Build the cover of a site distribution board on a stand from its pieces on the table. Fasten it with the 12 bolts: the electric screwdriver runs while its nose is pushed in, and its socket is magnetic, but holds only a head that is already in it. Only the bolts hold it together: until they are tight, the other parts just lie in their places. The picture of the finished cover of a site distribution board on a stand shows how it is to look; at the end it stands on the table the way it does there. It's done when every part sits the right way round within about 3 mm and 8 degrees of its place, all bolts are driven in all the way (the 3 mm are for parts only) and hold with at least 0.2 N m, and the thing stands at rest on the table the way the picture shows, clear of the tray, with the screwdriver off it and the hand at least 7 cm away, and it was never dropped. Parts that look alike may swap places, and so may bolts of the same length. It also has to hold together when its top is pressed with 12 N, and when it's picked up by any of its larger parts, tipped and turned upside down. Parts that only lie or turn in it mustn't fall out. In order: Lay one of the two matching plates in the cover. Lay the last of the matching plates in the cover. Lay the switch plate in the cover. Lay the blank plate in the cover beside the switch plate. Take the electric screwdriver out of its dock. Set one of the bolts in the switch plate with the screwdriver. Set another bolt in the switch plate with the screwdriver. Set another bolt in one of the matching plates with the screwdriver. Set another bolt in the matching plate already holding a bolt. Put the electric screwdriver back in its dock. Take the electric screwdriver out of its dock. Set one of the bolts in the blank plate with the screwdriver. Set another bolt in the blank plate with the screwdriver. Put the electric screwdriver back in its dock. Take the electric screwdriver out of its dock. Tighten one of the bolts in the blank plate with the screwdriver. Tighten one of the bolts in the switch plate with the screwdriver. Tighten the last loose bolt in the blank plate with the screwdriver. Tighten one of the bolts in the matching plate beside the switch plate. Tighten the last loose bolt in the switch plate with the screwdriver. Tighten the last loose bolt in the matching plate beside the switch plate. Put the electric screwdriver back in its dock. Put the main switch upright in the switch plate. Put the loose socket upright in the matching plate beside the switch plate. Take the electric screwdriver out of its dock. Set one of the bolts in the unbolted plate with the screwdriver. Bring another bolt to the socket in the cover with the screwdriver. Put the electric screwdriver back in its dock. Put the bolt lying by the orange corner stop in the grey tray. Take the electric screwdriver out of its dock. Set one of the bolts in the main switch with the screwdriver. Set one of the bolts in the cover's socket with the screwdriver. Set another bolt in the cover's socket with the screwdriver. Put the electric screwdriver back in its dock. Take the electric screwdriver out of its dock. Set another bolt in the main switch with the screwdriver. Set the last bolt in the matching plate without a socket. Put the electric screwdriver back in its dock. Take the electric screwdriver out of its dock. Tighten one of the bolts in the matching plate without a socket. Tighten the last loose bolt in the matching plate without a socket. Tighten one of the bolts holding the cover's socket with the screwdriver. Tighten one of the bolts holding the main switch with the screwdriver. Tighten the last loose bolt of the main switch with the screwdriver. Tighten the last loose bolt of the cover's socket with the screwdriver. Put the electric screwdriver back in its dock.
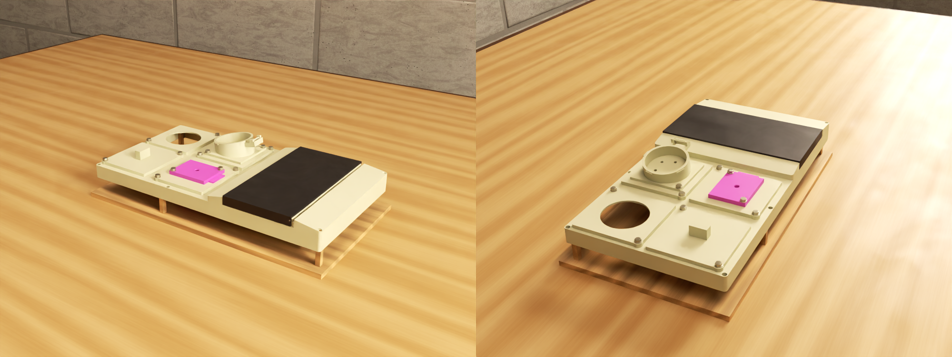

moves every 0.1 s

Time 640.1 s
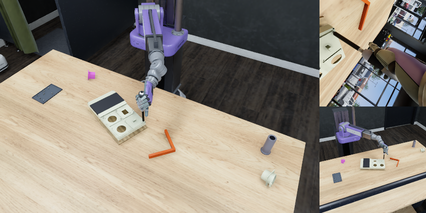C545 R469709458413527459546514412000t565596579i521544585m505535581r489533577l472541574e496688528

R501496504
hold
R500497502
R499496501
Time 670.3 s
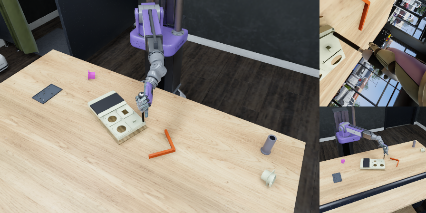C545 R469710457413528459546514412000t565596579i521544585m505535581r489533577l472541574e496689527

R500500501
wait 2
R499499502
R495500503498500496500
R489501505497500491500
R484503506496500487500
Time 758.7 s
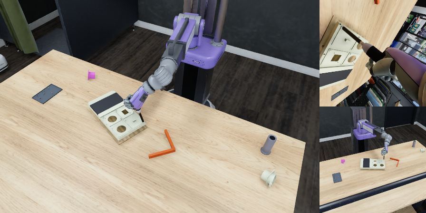C545 R459710465417541539482547414000t536565601i519531574m505529574r492527570l482529564e511676493

R502500502
R501500502
hold
hold
Rt499505498m500500499l503501498
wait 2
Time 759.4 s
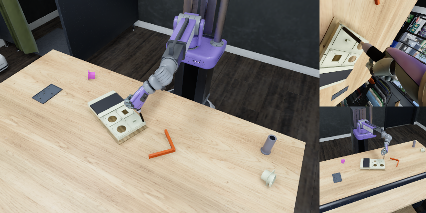C545 R460710466417541539482547414000t536566602i519531574m505529574r492527570l482529564e511676494

R498500500
R501498502498500503500l503500498
R508496506495500508500
R513494509493500512500t498504497
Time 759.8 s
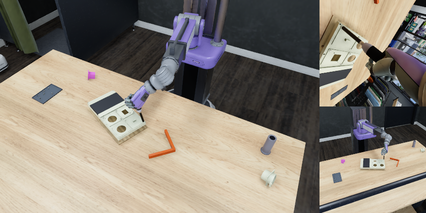C545 R461709466415538538480544412000t536565602i519532574m505529574r492527570l482529565e513677495

R514494509493500513500
R511496507494500510500
R505498505497500506500
R501501503499500502500
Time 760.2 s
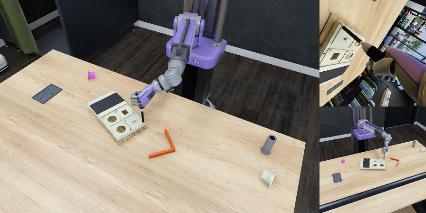C545 R465707469411529535475534409000t536566601i519532574m505529574r492527570l482529565e521682501

R499502501
R498503501i500500482l502501497
hold
hold
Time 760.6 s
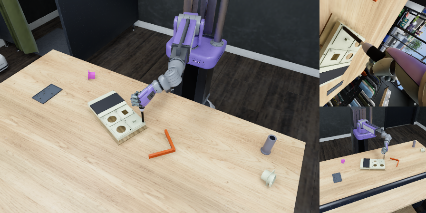C545 R465708469411529535475533409000t536566601i519531574m505529574r492527570l481529565e520682501

hold
hold
Rl503500497
hold
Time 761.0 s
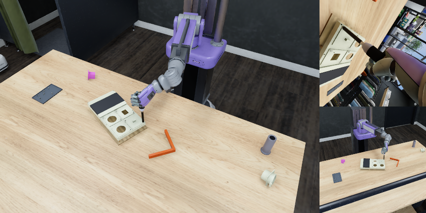C545 R465708469411530535475533409000t536566601i519531574m505529574r492527570l481529565e520682501

hold
hold
Rt498503499
R499502501
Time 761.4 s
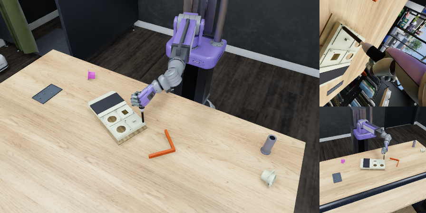C545 R465708469411530535475533409000t536566602i519531574m505529574r492527570l482529564e520682501

R499503501
R499503501
Ri501500482
R499502501
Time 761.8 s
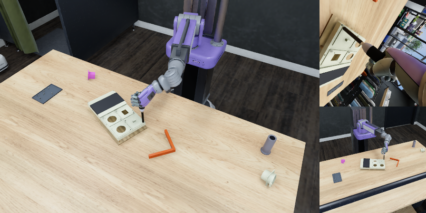C545 R465709469411530535476533409000t536565602i519531574m505529574r492527570l482529564e520683501

R499502501
R499503501
hold
hold
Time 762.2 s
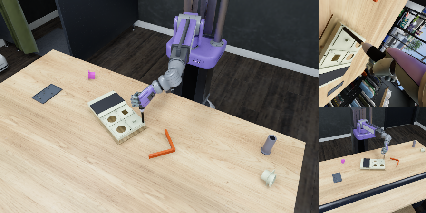C545 R465709469411530535476533409000t536565602i519531574m505529574r492527570l482529564e520683501

R499502501
Rt498503497
Rt498504497
hold
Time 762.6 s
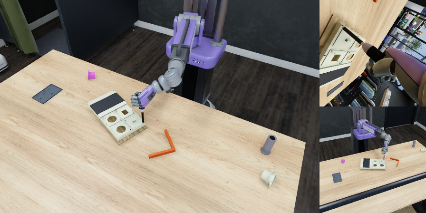C545 R465709469411530534476533409000t536565601i519531574m505529574r492527570l482529564e520683501

hold
hold
Rm500500501
hold
